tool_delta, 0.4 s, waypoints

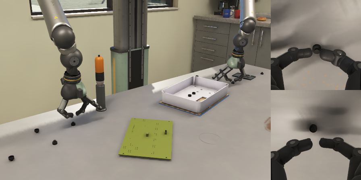R -231 473 966, -4 100 8, 75 -2 66, 10, tips 0 -15 129, 23 103 129, 0 13 131, -23 103 129. L 546 502 1474, -2 100 9, 100 2 -1, 11, tips 0 15 129, 23 -102 129, 0 -13 131, -23 -102 129. Base. Camera 514, 0 35 94, 100 -1 0

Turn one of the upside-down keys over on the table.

R500500500500500500501t500500499i500500500m500500500r500500500 L500500502500500500491t500495500i500500500m500505500r500500500 B500500500
